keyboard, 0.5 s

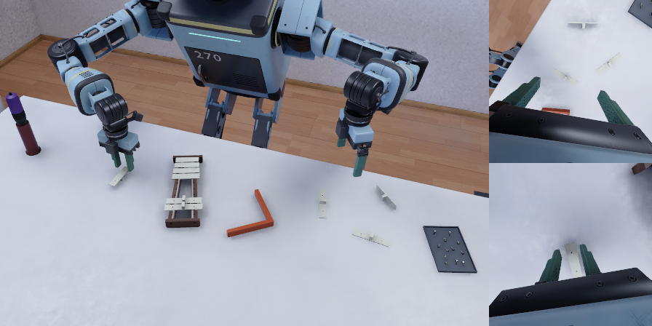R -369 931 1036, -1 100 0, 92 1 -38, 36. L 276 783 902, 0 100 0, 19 1 -98, 110. Base. Camera 965, 0 67 75, 100 0 0

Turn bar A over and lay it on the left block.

R> a1 f12
